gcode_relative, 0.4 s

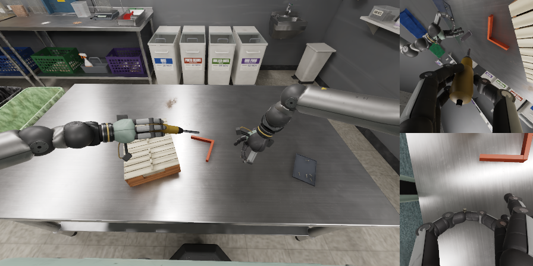R 498 -172 120, -12 34 -93, 99 -8 -15, 0, tips 0 -9 129, 23 78 145, 0 4 130, -23 77 145. L 516 157 272, 44 -82 -35, 46 55 -70, 30, tips 0 20 144, 23 -13 144, 0 -28 146, -23 -15 144. Base. Camera 133 2 687, 66 1 -75, 2 -100 0

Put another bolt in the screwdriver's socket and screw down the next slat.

T1 G91 G1 X24.7 Y75.4 Z21.2 A5.9 B-3.3 C9.4 S0.2
T2 G91 G1 X0.0 Y0.0 Z0.0 A0.0 B0.0 C0.0 S15.9
T2 M100 (thumb) 0.0 -0.9 -0.7
